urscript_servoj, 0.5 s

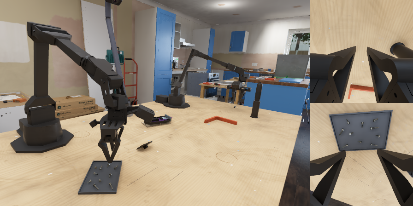R joints 9 12 103 0 65 -37, 447 -412 77, 0 -1 -100, -72 70 -1, 62. L joints -21 19 91 -1 71 -109, 464 626 87, -2 0 -100, 100 4 -2, 22. Camera 836 -689 337, -64 74 -23, 75 66 4
servoj([0.1520, 0.2085, 1.8064, -0.0075, 1.1266, -0.6438]) # right
rq_move(17) # right
servoj([-0.3641, 0.3309, 1.5848, -0.0092, 1.2390, -1.8937]) # left
rq_move(172) # left

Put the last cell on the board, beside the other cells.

servoj([-0.6011, 0.4029, 1.5271, -0.0049, 1.2186, -2.0671]) # left
